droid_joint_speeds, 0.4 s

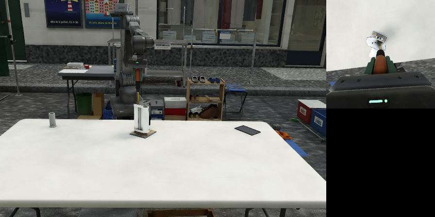R joints -8 21 77 0 82 24, 519 -5 1124, -1 1 -100, -29 -96 0, 29. Torso joints 445. Base. Camera 2295 -313 1518, -92 25 -31, 25 97 2

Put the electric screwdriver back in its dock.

[0.00, 0.00, 0.00, 0.00, 0.00, 0.00, 1.00, 0.000, 0.000, 0.000, 0.000]
